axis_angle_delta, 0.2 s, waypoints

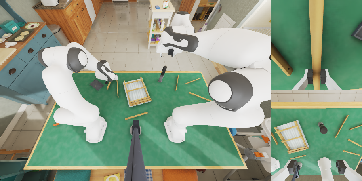R 529 -259 1155, 0 0 -100, 0 -100 0, 80. L 550 296 793, 2 -1 -100, 19 98 -1, 14. Head 0 60. Camera -93 0 1656, 50 0 -87, 0 -100 0

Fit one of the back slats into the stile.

right position: 0.0 0.0 0.0
left position: 0.4 -3.1 5.8; rotation: -0.92 0.21 -0.32 13.2; gripper: 0.0
head: -0.8 0.6
